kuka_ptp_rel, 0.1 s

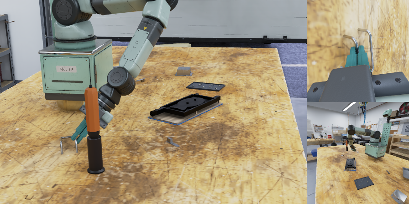R joints 14 77 -42 114 -10 11 51, 132 -432 31, -55 -45 -70, -74 -13 66, 6. Camera 637 -1728 570, -19 94 -30, 98 19 -2

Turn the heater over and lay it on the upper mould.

PTP_REL {A1 -0.05, A2 -0.31, A3 -0.11, A4 0.23, A5 -0.07, A6 0.04, A7 -0.13}
GRIP(0.0)
